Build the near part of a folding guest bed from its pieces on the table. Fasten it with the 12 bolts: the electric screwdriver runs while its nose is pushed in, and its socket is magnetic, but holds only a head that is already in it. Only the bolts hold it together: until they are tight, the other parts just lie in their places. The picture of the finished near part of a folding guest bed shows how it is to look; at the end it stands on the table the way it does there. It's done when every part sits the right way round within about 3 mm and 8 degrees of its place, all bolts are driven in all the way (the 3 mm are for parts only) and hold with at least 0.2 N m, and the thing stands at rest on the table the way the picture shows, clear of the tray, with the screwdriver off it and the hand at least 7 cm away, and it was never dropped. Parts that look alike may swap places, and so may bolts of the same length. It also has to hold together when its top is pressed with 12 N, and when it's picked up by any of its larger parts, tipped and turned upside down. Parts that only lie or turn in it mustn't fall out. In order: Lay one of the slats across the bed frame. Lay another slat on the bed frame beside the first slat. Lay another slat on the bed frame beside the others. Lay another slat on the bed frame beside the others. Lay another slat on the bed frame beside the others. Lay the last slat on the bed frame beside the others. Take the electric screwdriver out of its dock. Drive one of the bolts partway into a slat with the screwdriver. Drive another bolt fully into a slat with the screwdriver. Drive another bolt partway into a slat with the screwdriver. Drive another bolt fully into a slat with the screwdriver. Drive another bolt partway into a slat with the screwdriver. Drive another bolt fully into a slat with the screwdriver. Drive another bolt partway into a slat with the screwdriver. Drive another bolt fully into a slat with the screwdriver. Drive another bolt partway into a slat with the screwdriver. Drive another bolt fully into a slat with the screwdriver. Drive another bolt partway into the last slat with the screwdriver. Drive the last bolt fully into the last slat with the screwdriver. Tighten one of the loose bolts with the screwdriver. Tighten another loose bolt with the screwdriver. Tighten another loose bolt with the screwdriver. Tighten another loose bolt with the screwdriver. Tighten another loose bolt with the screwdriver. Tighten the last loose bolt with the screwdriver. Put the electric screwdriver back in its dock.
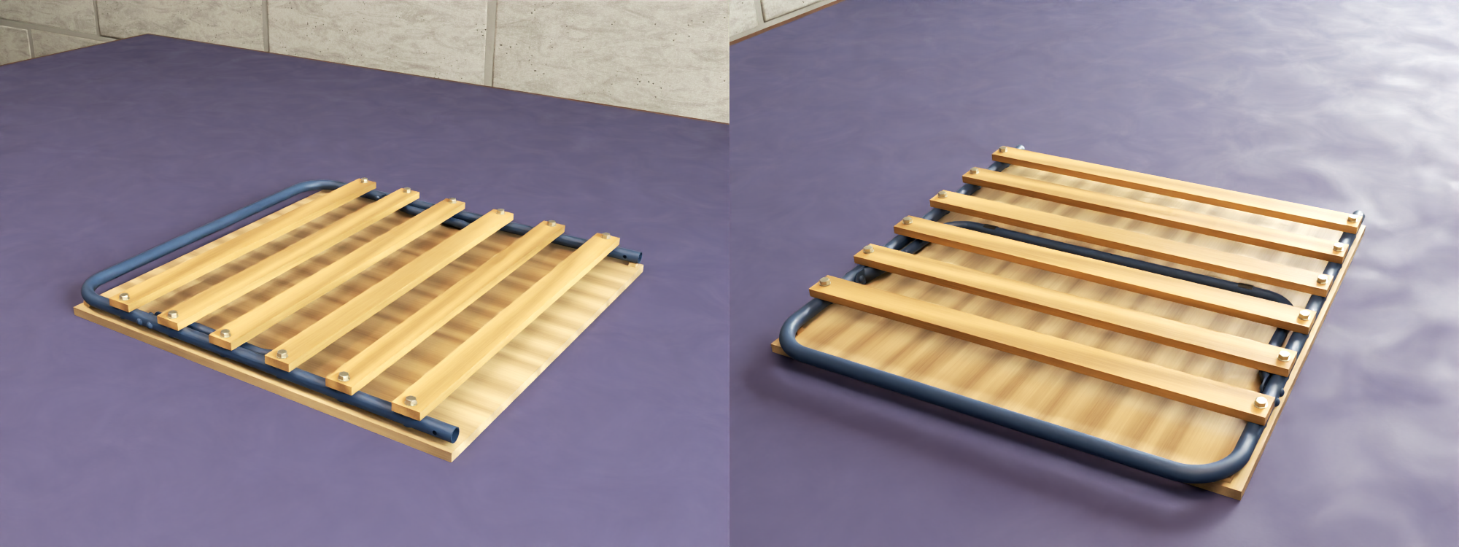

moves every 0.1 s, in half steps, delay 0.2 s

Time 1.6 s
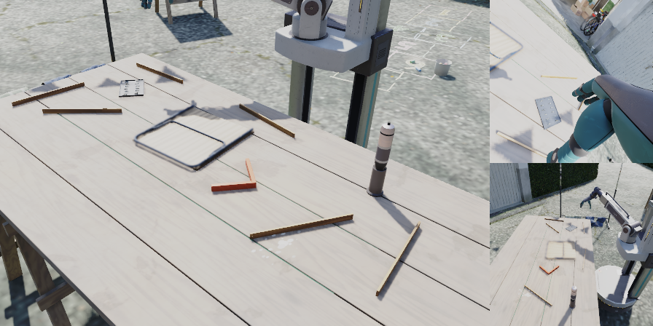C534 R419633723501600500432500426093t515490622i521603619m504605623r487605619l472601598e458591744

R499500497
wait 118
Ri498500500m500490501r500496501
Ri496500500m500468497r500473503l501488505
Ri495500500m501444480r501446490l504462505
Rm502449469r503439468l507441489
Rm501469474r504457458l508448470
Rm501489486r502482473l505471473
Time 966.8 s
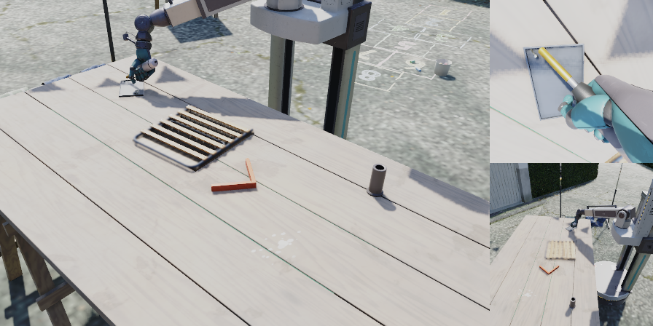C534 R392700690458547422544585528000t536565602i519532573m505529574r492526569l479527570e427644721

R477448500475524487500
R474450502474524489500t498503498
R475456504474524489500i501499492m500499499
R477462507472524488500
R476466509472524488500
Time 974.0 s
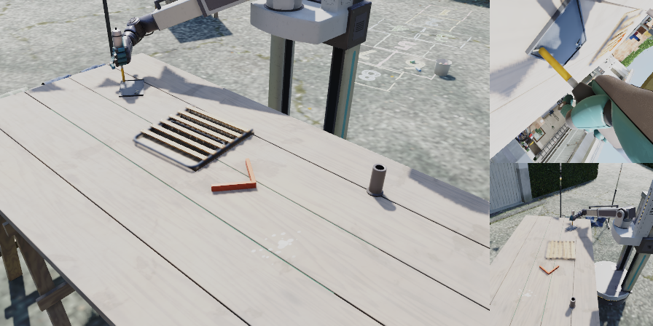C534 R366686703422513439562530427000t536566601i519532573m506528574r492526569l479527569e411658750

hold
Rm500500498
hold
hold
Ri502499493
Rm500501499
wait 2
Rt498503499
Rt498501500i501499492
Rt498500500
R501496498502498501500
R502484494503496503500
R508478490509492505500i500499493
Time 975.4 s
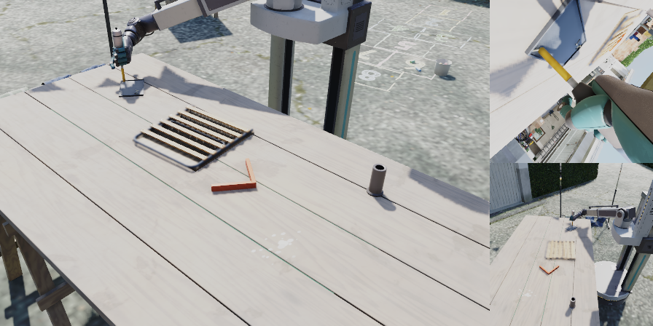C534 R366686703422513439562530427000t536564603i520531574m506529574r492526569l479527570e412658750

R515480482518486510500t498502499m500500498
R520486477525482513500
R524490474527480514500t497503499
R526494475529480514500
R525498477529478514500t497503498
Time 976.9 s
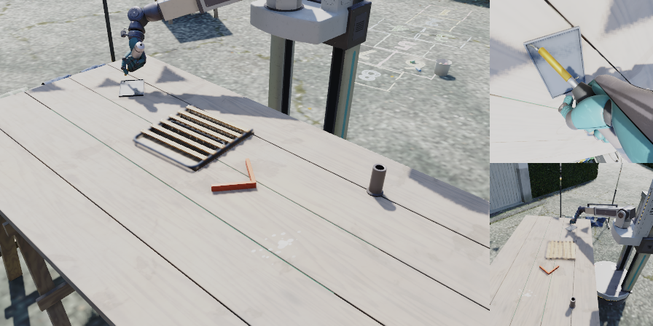C534 R385690690449534421559581497000t535565602i519531574m505528574r492526569l479527569e420642730

R522534497527482514500i501499492
R522532499524484510500
R517526500519488507500
R510518501513492505500
R506512500509494503500i502499492
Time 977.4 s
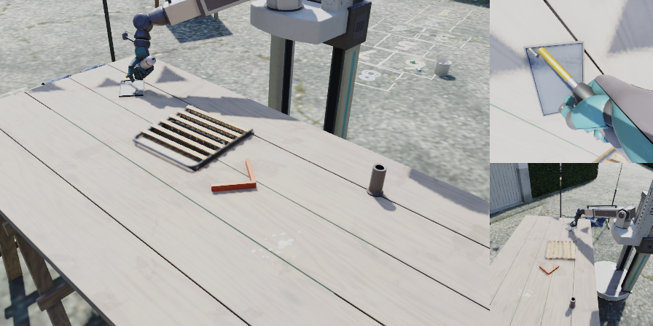C534 R392699690458546422546585525000t535565602i519531573m505529574r492526569l479527569e426644723

R504506499506496500500m500501499
R503504499504498499500
hold
Rt497505498
hold
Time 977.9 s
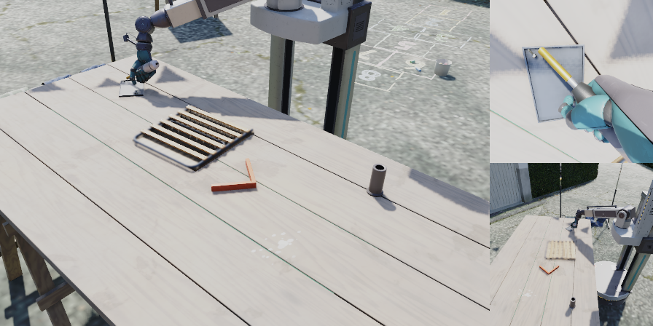C534 R393702690460549423542585532000t535565602i519531574m505529574r492526569l479527569e428645721

hold
Rm500500498
Rt497505497
hold
Rt497505496
hold
Rm500499499
hold
hold
hold
Rt498504498m500500498
hold
hold
hold
hold
Rt498504498
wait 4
Rt498504498
hold
hold
hold
Rt498504498
Rm500501499
hold
Rt498501500i501499492
hold
Rt499500500
R503498499503494497500
R507500498506486494500m500500498
R509502499509480493500t498502499
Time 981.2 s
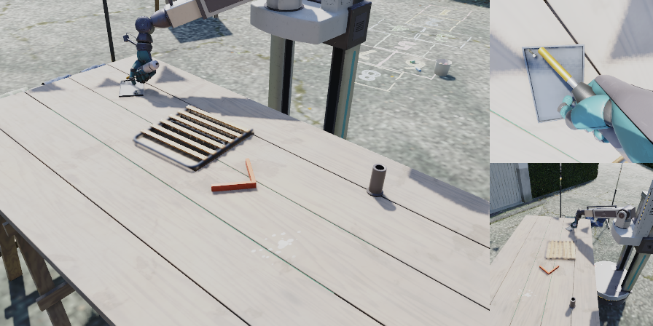C534 R393702690460549423542585532000t536564603i519531573m505529574r492526569l479527569e428645721

R510502497511476493500
R508502496511480493500t497503499i500499493
R505502498508484494500
R503504499506490496500t497503498m500499498
R497504501t497504498
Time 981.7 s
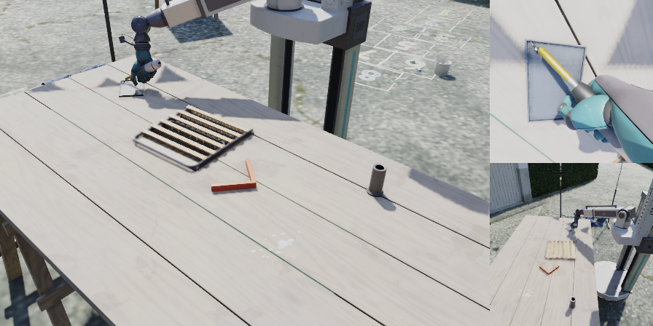C534 R396703689475556421540581544000t536564602i519531573m505529574r492526569l479527569e424644719

R497504501
R497504501t497504498
R497504501i501500492
R497502501t497504498
R497502501m500500499l504501482
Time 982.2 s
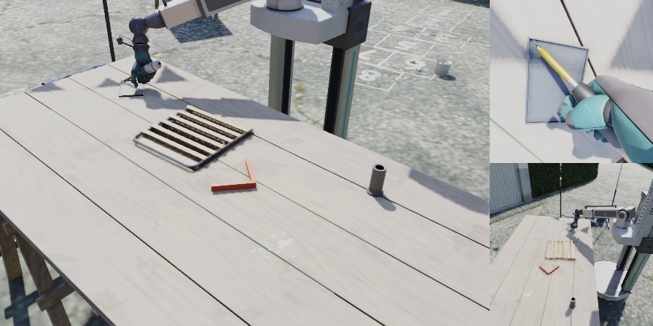C534 R396705689479558421539579547000t535564602i519531574m505529574r492526569l479527569e423645718

R498502499
R498502499
R498500499t497504498
R496500501
R495500502
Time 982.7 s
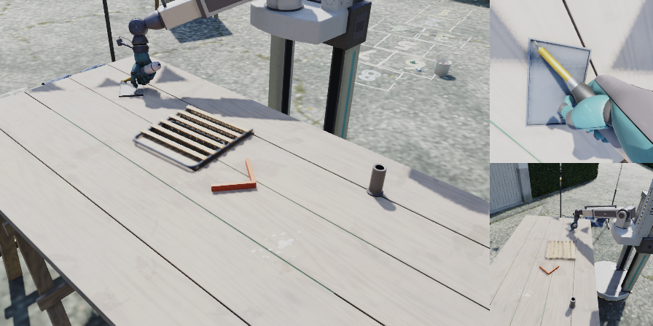C534 R395706690479558421539579547000t535565602i519532573m505529574r492526569l480527569e422646718

R495498502
hold
R497498501i502499493l503500482
hold
Rt497505498
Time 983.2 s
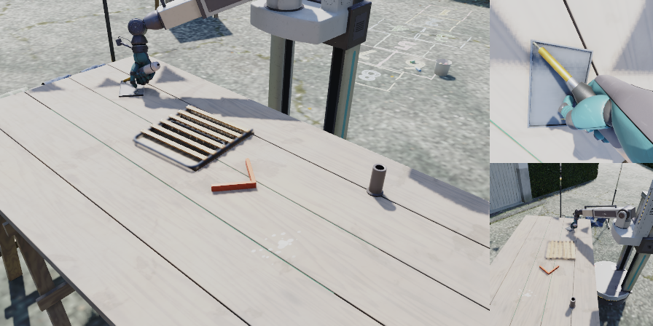C534 R394706690479558421539579547000t535565602i519532573m505529574r492526569l480527569e421646718

Rr500503483
Rt497505497
hold
hold
hold
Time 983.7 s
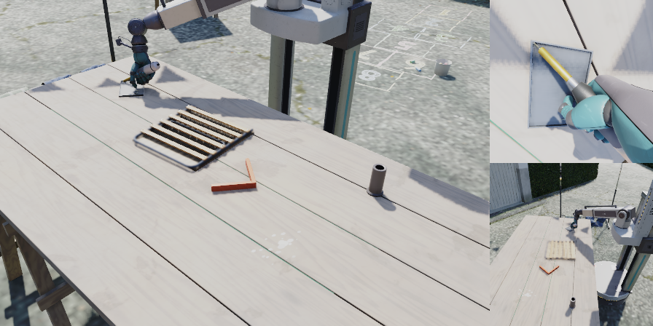C534 R394706690479558421539579547000t535565602i519532574m505529574r492526569l479527569e421646719

Rm501501498
R496496499495504502500
R494494498487508508500
R494492500482512511500
R494492500480512510500
R494492500480512508500m500500499l503500483
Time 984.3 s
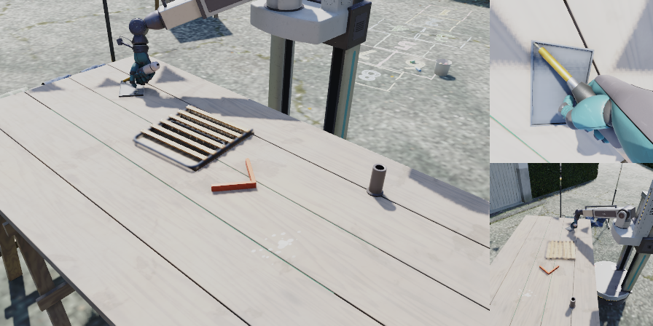C534 R394705690475553419538582542000t534565602i519532574m506529574r492526569l479527569e423647720

R494492500482514509500
R494492500482514511500
R494492500480514510500i501499492
R496492501480512510500m499499498
R495492502480512510500
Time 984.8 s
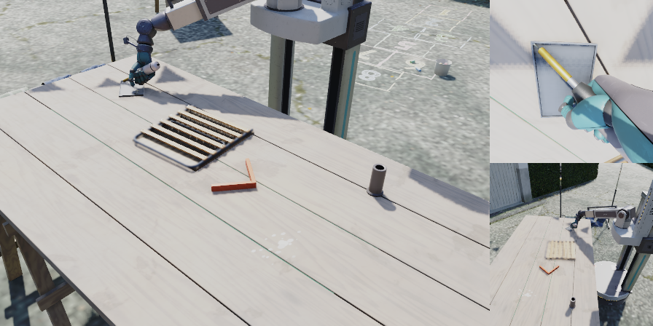C534 R391703689460536415533591523000t534565602i519532574m506529574r492526569l479527569e429650726

R495492502480514510500t498505497
R495492502480514508500
R495492502480514508500l504500483
R495492502480514510500
R495494502480514510500
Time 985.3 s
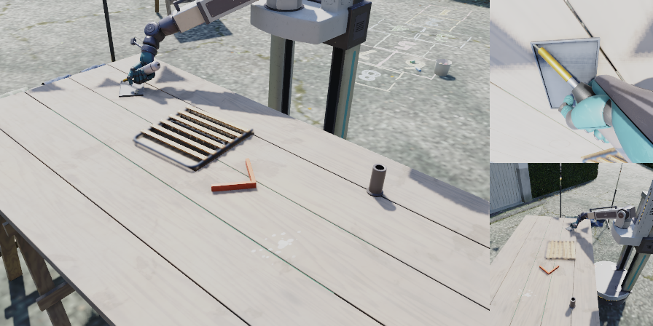C534 R390700689448516416525597502000t535565602i519532574m505529574r492526569l479527569e435654730

R495492502480512508500t498504497
R497492503480512508500
R497494503480512510500m501500499
R497494503480514510500
R496494505480514508500t499504498
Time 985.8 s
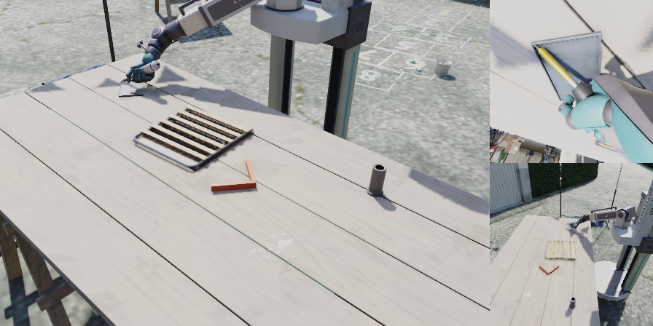C534 R388697690437496422515597482000t535566601i519532574m505529574r492526569l479527570e440659733

R497492503480512508500i502498492
R499494504480512508500
R498494506480512510500
R498494506480514510500
R498494506480514508500
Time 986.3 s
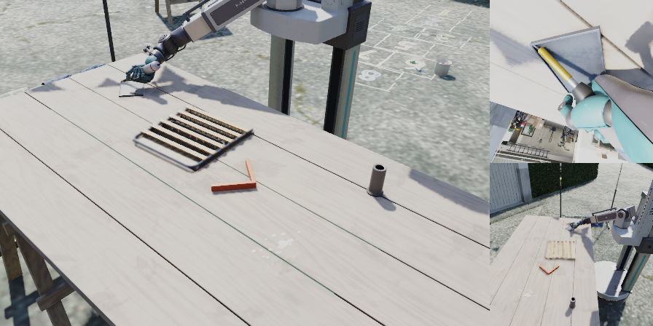C534 R387694692430476433502593464000t536565601i519531574m506529574r492526569l479527570e445666734

R498494506480512508500t498503499i501499492
R498494506480512508500t498501500m499501499
R498494506480514508500
R498494506482514511500
R501494504482512511500m500500498
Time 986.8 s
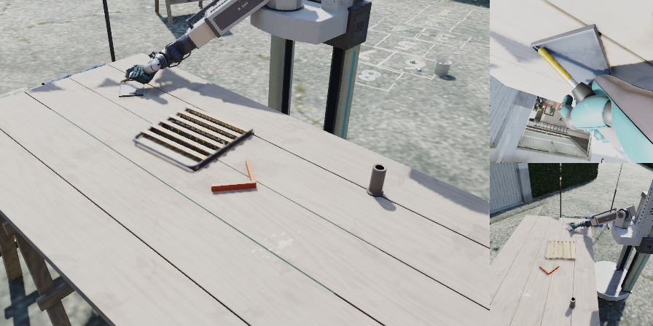C534 R387691694426458447488585448000t536565602i519531574m506529574r492526569l479527569e449673733

R500496506480512508500t498501500
R498496506480512508500i500499492
R498496506488510504500t498502499
R497496501r500503484
R496498499503498497500l503500483
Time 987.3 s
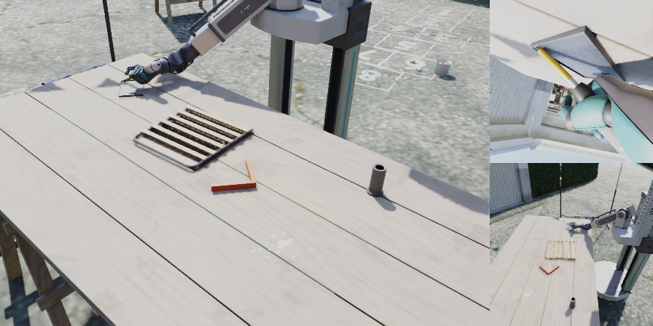C534 R386689697426443465474573437000t536564603i519531574m505529574r492526569l479527569e452680731

R495500496508494494500t497503499
R495500496513492492500
R495498496513490492500
R497498497511492493500t497503498m501500498
R497500497508494494500t497504498
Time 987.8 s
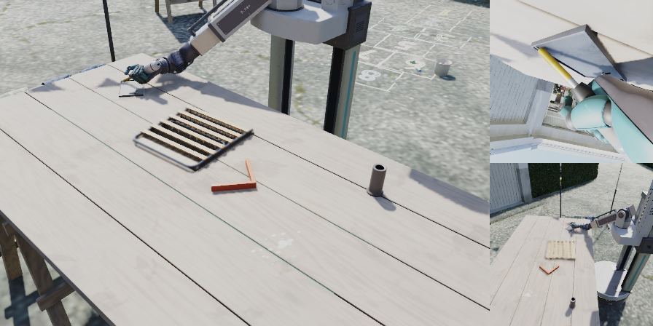C534 R386689696426445462476575438000t535564603i519531573m505529574r492526569l479527569e452679731

R499500497
hold
R501494498t497504498i501499492
R503492497
R506486496
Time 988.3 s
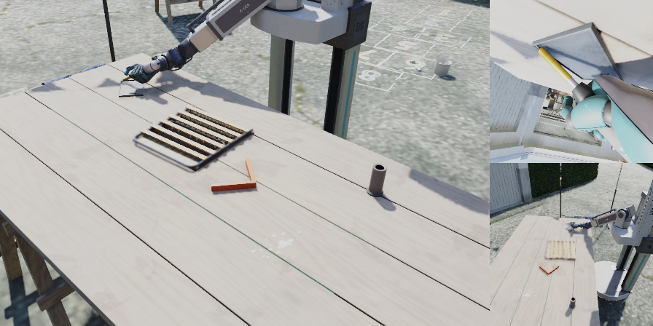C534 R386689696426449457480579441000t535564602i519531574m506529574r492526569l479527569e451676732

R506484496t497504497
R504488495t497505497m500499499
Ri502500492l504500483
hold
hold
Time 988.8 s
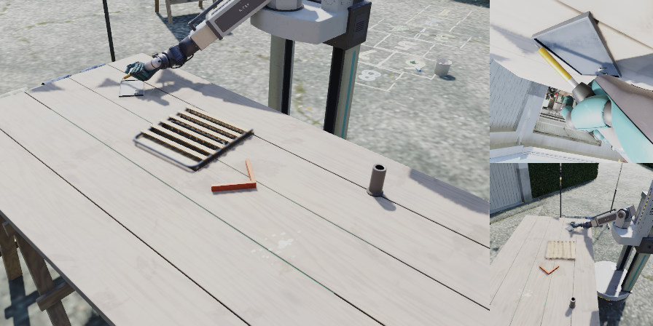C534 R387686695426449456480579441000t534565602i519531574m506529574r492526569l479527569e452674732

R498498499m499500498
Rr499503484
hold
hold
hold
Rl503500483
hold
Rm501500499
Ri502499492r500503484
hold
hold
Ri501499492m500501499
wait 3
Rt498505498
Rm500500498
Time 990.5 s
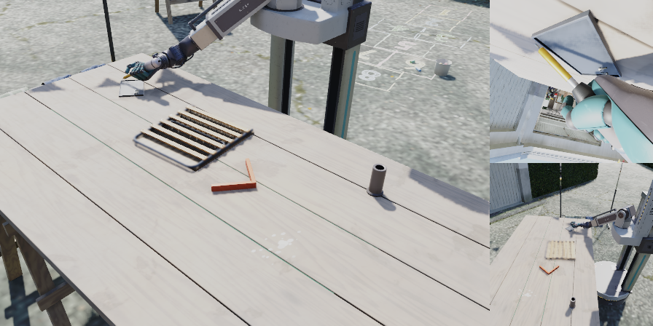C534 R387686695426449456480579441000t535565602i519532574m506529574r492526569l479527570e452674732

hold
Rl504500483
hold
Rt498505497
hold
Rm500499498
Rt498505496i501498492
hold
hold
Rm499500499l503500483
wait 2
Rt498504498
hold
Rm501500498
hold
R501496492501498496500
R507486481503496492500
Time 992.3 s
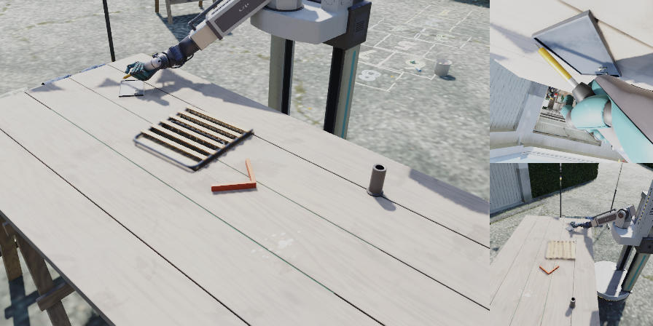C534 R387686695426449456480579441000t535566601i519531574m505529574r492526569l479527569e452674732

R515474463507490486500t499504498
R525462445509482480500
R532458431512478477500m500500499
R536458421514476473500
R535462417514474473500t498504498
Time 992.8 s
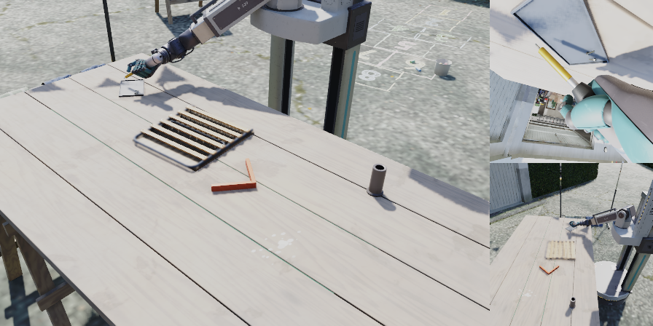C534 R391681686426459447494583444000t536565601i519531573m506529574r492526569l479527570e453666728

R533466416514472473500
R531470416514472473500i501499492
R535472417514474471500
R538476416514474471500
R540478414512472470500
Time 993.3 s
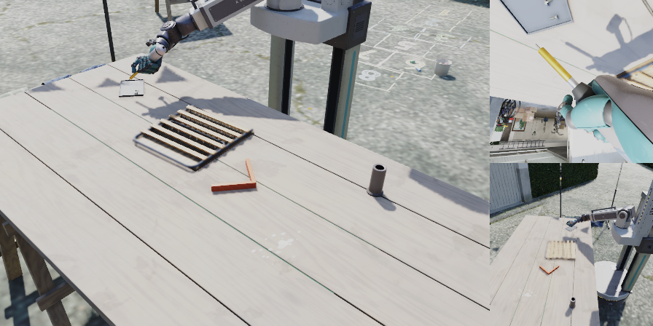C534 R401673664433483428525586456000t536565602i519531574m506529574r492526569l479527570e453648717

R538482416512472472500
R536486415514472473500
R534492414514472473500l504500483
R534496414514472471500
R534498414514472471500
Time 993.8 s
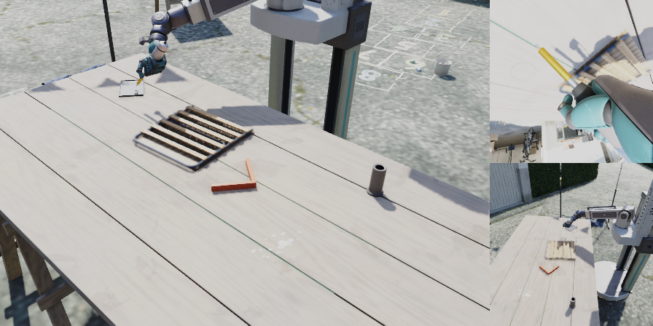C534 R412670642450506413553581475000t536565602i519531574m506529574r492526569l479527570e448636701

R534500412514472471500
R534506412514472473500
R534510412514472473500
R536514415512472470500
R536518415512472470500
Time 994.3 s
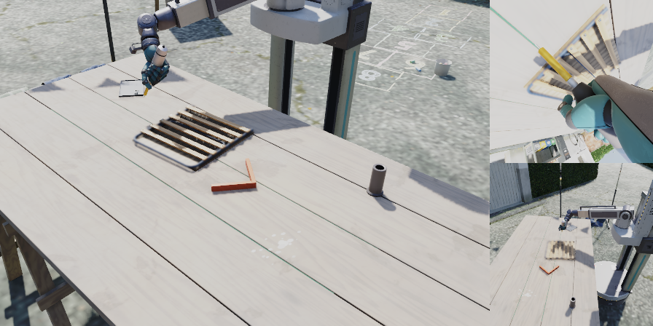C534 R422671619475526407574567499000t536565602i519531574m506529574r492526569l480527570e438632680

R534522421513474475500m499501499l503500483
R530526432512478479500
R521528450508484484500
R509528474504490489500
R503524491m500500498
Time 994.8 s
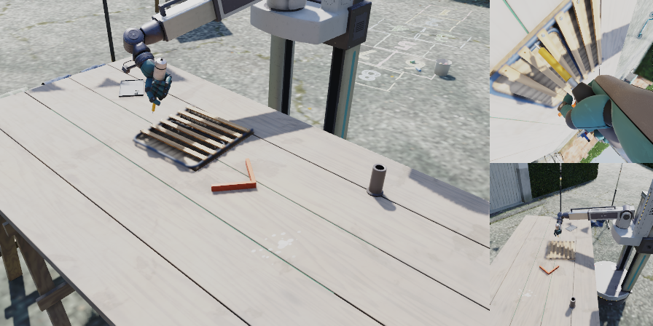C534 R432677600502538407585549522000t536565602i519531574m505529574r492526569l479527570e430636655

R500518500
R500510500502500501500
Rm501500499
hold
R497498501502500501500
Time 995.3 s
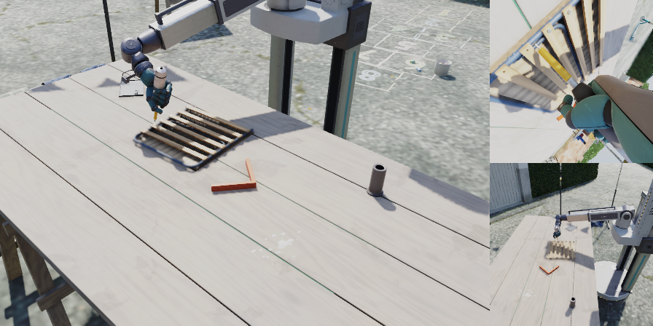C534 R433683597506538408585546525000t536565602i519531574m505529574r492526569l479527570e428642650

Rm500499498
hold
R499498502502500501500
Ri501500492
Rm500500499
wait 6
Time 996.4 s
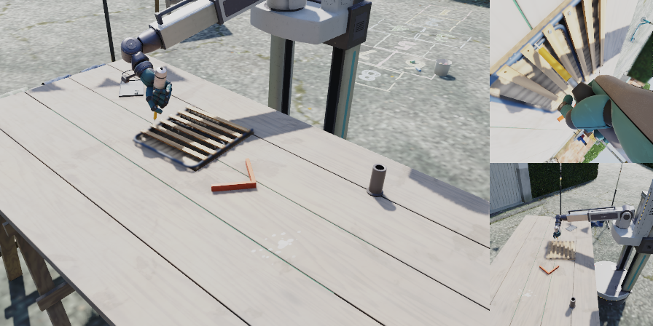C534 R433683597506539408585547525000t536565602i519532574m506529574r492526569l479527570e428641650

hold
Ri500499492
hold
Rt498503497
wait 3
Rt498503499
hold
Ri501499492
Rt498503499
hold
Rt498503499
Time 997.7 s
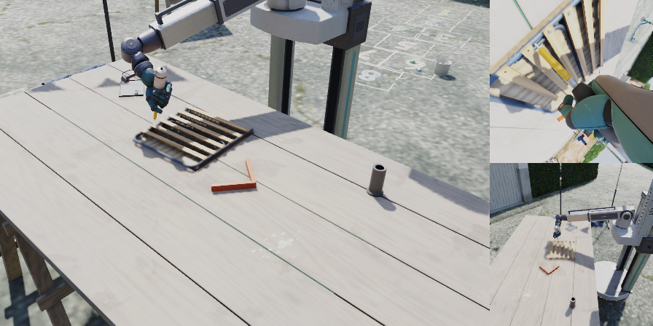C534 R433683597506539408585547525000t536565601i519532574m506529574r492526569l479527570e428641650

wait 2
R498500495
R494502487502500501500
R493504485
R493504489
R494504494
R497506497m500501499
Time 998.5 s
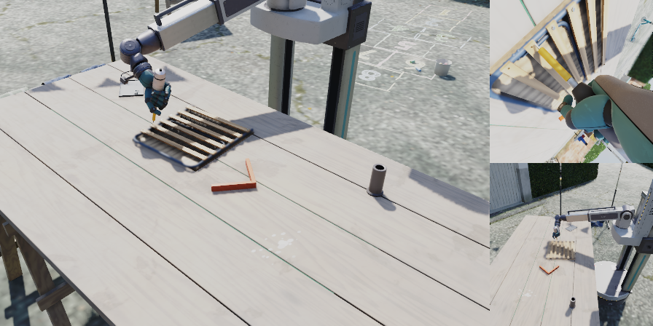C534 R432683595506539408585547525000t536565602i519532574m506529574r492526569l479527570e427642648

hold
hold
R501500498i501498492
Rm500500499
R499498497
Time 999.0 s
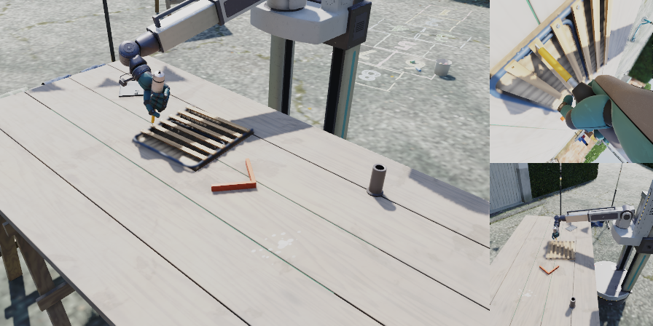C534 R431685594506539408585547525000t536565602i519532574m506529574r492526569l479527570e426643647

R499498497t498504498
R498498499498500499500
R499496502497500497500l504500483
R497494508496500494500m500499498
R494492511493500491500
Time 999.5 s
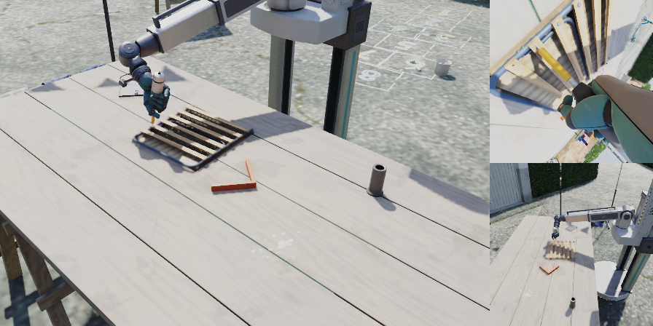C534 R431685593506539408585547525000t536565602i519531574m506529574r492526569l479527570e426643647

R492490512489500490500
R488490511487500487500
R485490512487500487500
R483490511487500487500i501499491
R485492514487500487500l503500483
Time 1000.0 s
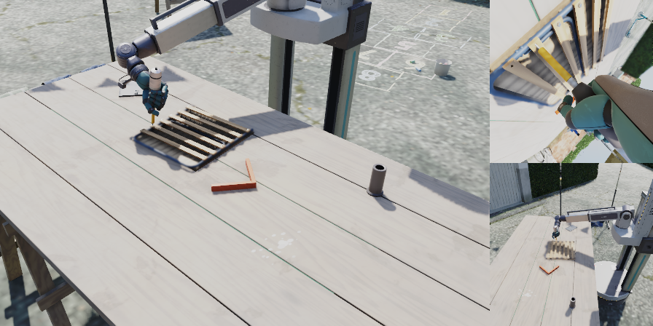C534 R430683596508530405588542521000t536565602i519531574m506529574r492526569l480527570e423646651

R487492514487500487500t499505498
R488492517487500487500
R487492514487500487500
R490496509493500491500m500500499
Rt498505497
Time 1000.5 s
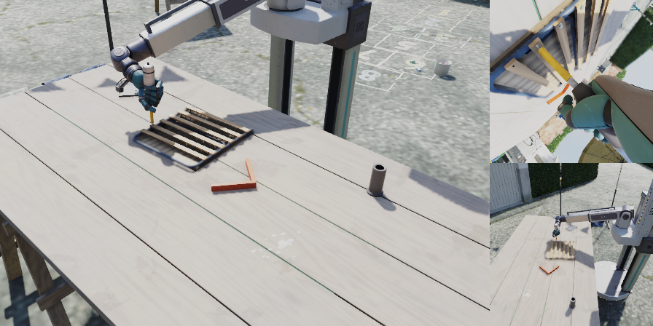C534 R426680599511517402593534516000t537565602i519531573m506529574r492526569l479527570e417652656

hold
Rt498505496
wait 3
R501500503
R501502503
R499504502t498504498
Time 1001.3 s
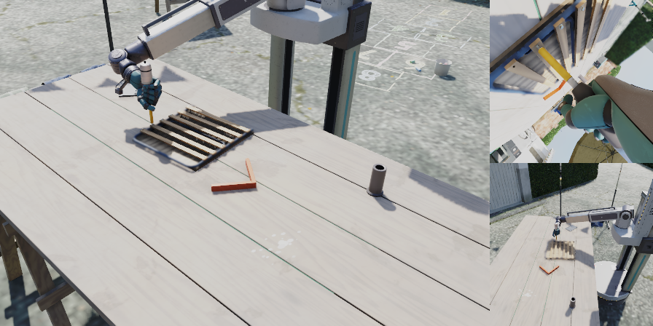C534 R425680600511512401594531515000t536566601i519531573m506529574r492526569l479527570e415654658

R500504500i500500492
R503502503t498503498
R502500505t498501500
R499500502t497501500
R495500496
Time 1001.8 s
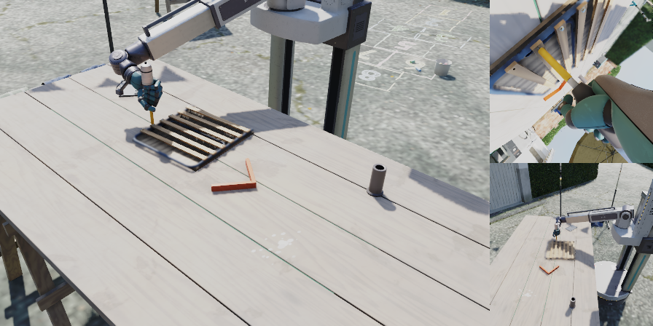C534 R426681601511512401594531515000t536566601i519531574m506529574r492526569l479527570e415655658

R494500494r501503483
Rt497503499i501499492
R499500502
R501500504m500501499
R502500505
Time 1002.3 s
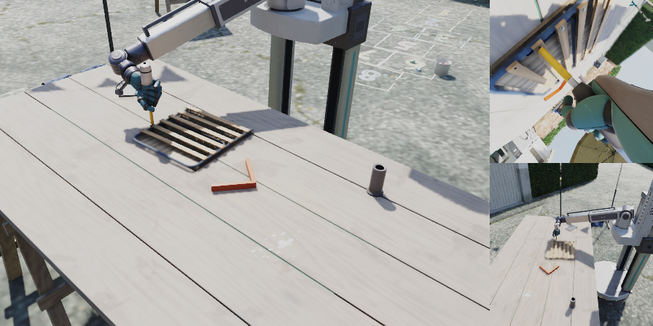C534 R425681600511513402594530515000t535565602i519532573m505529574r492526569l479527570e415655657

R502500505r500503484
R499500502
R496500499t497504498
R495500496i502499492
Rm500500499
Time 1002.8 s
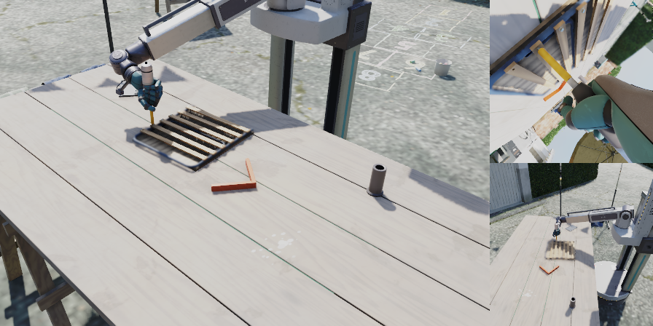C534 R426681601511512401594531515000t535564602i519531574m505529574r492526569l479527570e415655658

R498500499
R501500503t497504497r499503484
R502500505m500499498
hold
R497500501t497504498
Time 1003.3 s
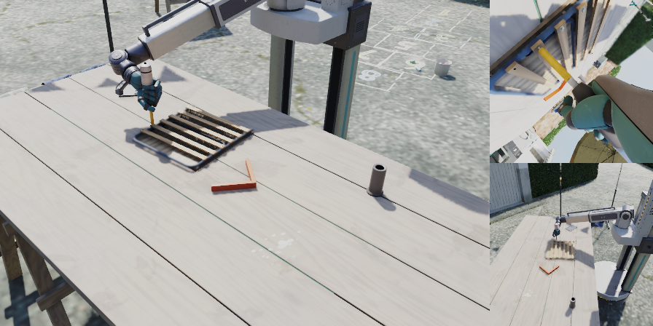C534 R425681600511513401594530515000t535565602i519531574m505529574r492526569l479527570e415655658

Ri501500491
hold
hold
hold
Rr500503484
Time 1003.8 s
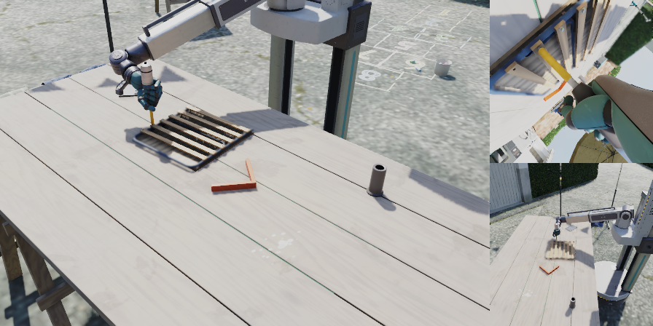C534 R425681600511512401594531515000t535565601i519532574m505529574r491526569l479527570e415655658

hold
Rt498504498
hold
Rl504501483
Rm500500499
Ri502499491
Rt498504498
Rl502502481
Rr501503484
Rt498504498
R498502499
R498504499
R500504500t498503499
Rt499501500i501499491
R500504500r500503484l503501480
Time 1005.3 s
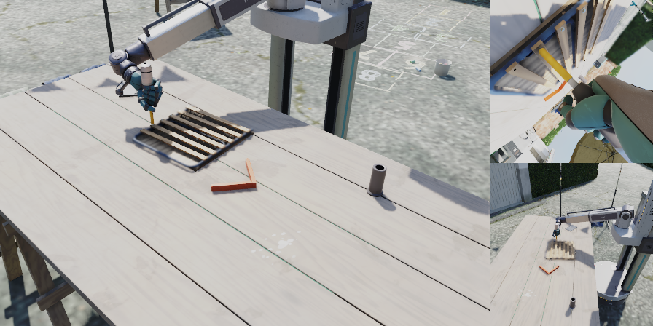C534 R425681600511513401594531515000t536565602i519532574m505529574r492526569l479527569e415655658

hold
Rt498502499
Rt497502499
R498504499
Rt497503498
Rt497503498
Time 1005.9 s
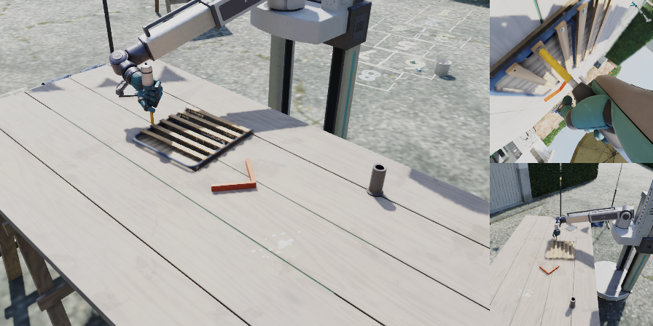C534 R426681600511513402594531515000t536564603i519532573m505529574r492526569l479527569e415655658

hold
R499504502t497503498
Rr499503484
R498504499t496504498
hold
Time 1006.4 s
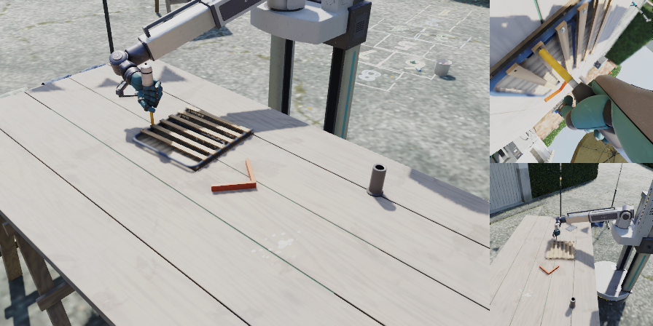C534 R426682600511513402594531515000t535564602i519532574m505529574r492526569l479527569e415655658

Rt497503499l504501480
Rt499501500i501499491
R499504502t500501500r500503484
Rm501501498
R498504499l504500481
